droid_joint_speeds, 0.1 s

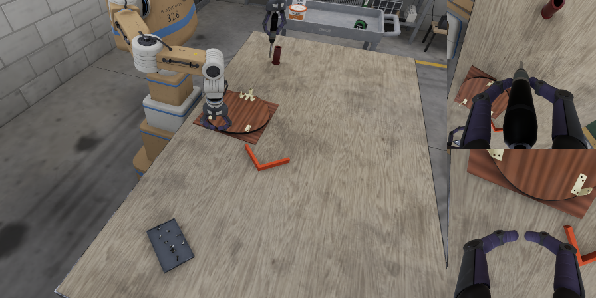R joints 82 46 -87 70 -83 3 99, 433 -378 77, -3 14 -99, 97 24 0, 9, tips 0 -13 130, 0 12 130. L joints 121 4 -126 64 -71 40 3, 492 171 256, 2 -2 -100, 82 57 1, 24, tips 0 20 146, 0 -21 146. Torso joints 486. Base. Camera 765 -1148 824, -26 65 -71, 93 37 1

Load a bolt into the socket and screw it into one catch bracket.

[0.00, 0.00, 0.00, 0.00, 0.00, 0.00, 0.00, 0.93, 0.000, 0.000, 0.000, 0.000, 0.000, 0.000, 0.00, 0.00, 0.00, 0.00, 0.00, 0.00, 0.00, 0.93, 0.000, 0.000, 0.000, 0.000, 0.000, 0.000, 0.000, 0.000, -0.298, 0.00]
